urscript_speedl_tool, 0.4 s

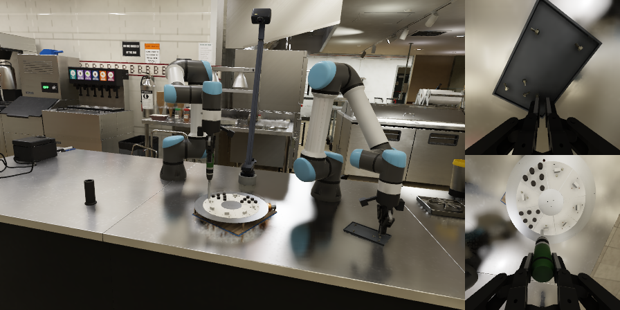R -78 292 1118, 0 100 -1, -2 -1 -100, 30. L 596 500 960, 3 100 0, 20 0 98, 8. Camera 532, 1 25 97, 100 -5 0

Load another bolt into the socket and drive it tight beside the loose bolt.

speedl(in_tool([0.000, 0.000, 0.000, 0.00, 0.00, 0.00]), a=5) # right
rq_move(255) # right
speedl(in_tool([-0.002, -0.010, -0.026, 0.00, 0.00, 0.00]), a=5) # left
rq_move(228) # left
